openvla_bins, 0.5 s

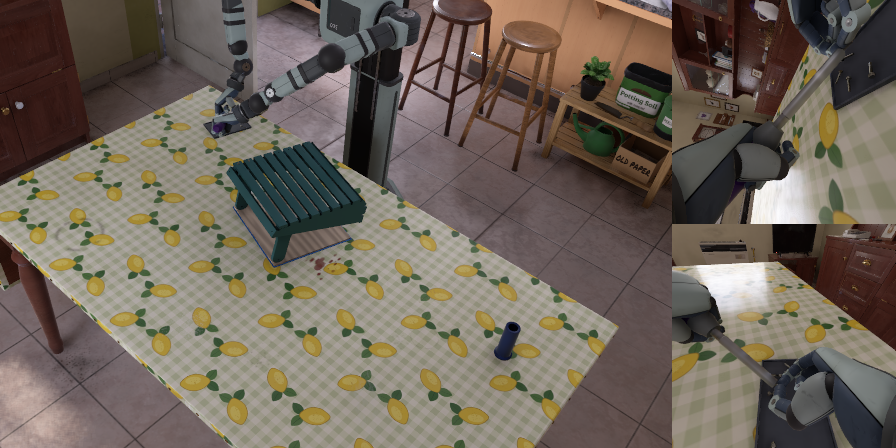R -389 -372 2406, 22 97 8, -97 21 7, 0, tips 15 34 90, 16 45 91, 6 38 53, -8 36 47. L -406 -289 2290, -36 86 36, 93 37 4, 0, tips 29 -52 87, 17 -30 59, 5 -29 58, -7 -26 55. Base. Camera 1449, 7 -72 -69

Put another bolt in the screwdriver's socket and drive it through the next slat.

128 128 128 128 128 128 7 128 123 128 128 134 129 128 126 133 128 126 133 128 128 128 128 128 128 0 128 128 128 128 129 127 128 128 128 128 128 128 128 128 128
